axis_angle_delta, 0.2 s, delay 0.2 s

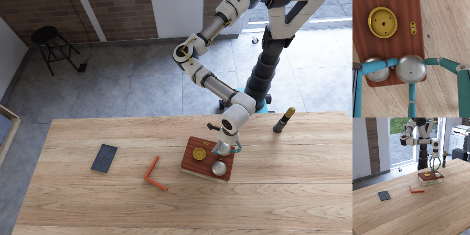R 576 -324 868, 0 -1 -100, -59 81 0, 66, tips 0 -40 199, 33 20 200, -33 21 199. Base. Camera 936 -462 1808, -49 -9 -86, -2 100 -9

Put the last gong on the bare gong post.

position: 0.7 -0.3 -0.2; rotation: 0.03 -0.17 -0.99 2.4; gripper: 5.1; thumb: 0.0 0.5 0.0; index: -0.8 -0.5 -0.2; middle: 0.8 -0.4 -0.1
base: 0.0 0.0 0.0
